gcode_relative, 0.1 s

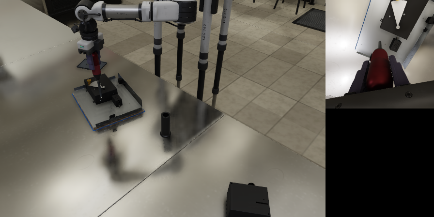R 720 -54 256, 0 0 -100, -98 -18 0, 36. Base. Camera 1393 739 856, -64 -43 -64, -56 83 0

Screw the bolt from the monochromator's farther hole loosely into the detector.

G91 G1 X4.3 Y16.8 Z-3.2 A0.0 B0.0 C0.0 S0.3
